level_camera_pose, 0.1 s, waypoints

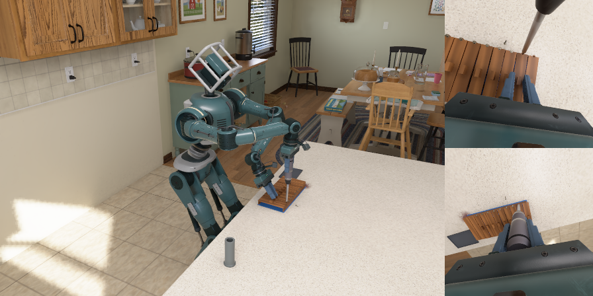R 305 764 1568, 0 100 1, -55 0 -84, 32. L 248 928 1605, 50 81 -31, -53 0 -85, 18. Base. Camera 985, 0 39 92, 100 0 0
R576691642500600501445500416032 L562732651550581469447500415018 B500500500

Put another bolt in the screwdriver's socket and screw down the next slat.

R576691642500600501445500416000 L562734651550581469447500415018
